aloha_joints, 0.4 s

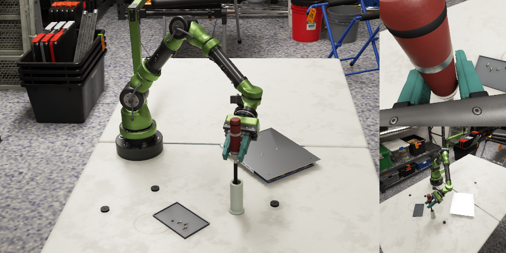R joints 4 33 -27 98 -81 67 -80, 355 -371 207, -21 -87 -44, -97 24 0, 34. Camera 422 -1718 1019, -12 87 -47, 99 11 -4
[0.062, 0.568, -0.473, 1.709, -1.418, 1.163, -1.400, 0.37]

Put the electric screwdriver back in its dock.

[0.076, 0.675, -0.457, 1.745, -1.437, 1.086, -1.230, 0.00]
